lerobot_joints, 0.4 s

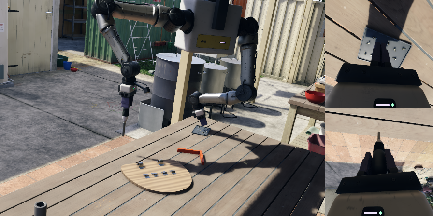R joints 33 98 -89 124 58 -41 -10, 201 -498 260, 0 0 -100, 77 -64 0, 31. L joints 23 2 -147 95 -157 100 -155, -49 120 46, 22 40 -89, 87 -50 0, 2. Torso joints 570. Base. Camera 1803 -1072 801, -86 41 -30, 39 91 13
{"right_j1.pos": 32.8, "right_j2.pos": 98.3, "right_j3.pos": -88.6, "right_j4.pos": 123.6, "right_j5.pos": 57.9, "right_j6.pos": -41.3, "right_j7.pos": -9.9, "right_grip.pos": 33, "left_j1.pos": 22.8, "left_j2.pos": 2.1, "left_j3.pos": -146.6, "left_j4.pos": 95.4, "left_j5.pos": -157.5, "left_j6.pos": 99.8, "left_j7.pos": -155.0, "left_grip.pos": 2, "t1.pos": 570.3, "forward.pos": 0.0, "left.pos": 0.0, "turn_left.pos": 0.0}

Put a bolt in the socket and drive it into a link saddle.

{"right_j1.pos": 32.8, "right_j2.pos": 98.4, "right_j3.pos": -88.6, "right_j4.pos": 123.7, "right_j5.pos": 58.0, "right_j6.pos": -41.4, "right_j7.pos": -9.9, "right_grip.pos": 0, "left_j1.pos": 23.1, "left_j2.pos": 2.1, "left_j3.pos": -146.5, "left_j4.pos": 96.5, "left_j5.pos": -157.2, "left_j6.pos": 100.8, "left_j7.pos": -154.6, "left_grip.pos": 3, "t1.pos": 570.4, "forward.pos": 0.1, "left.pos": -0.2, "turn_left.pos": 0.0}
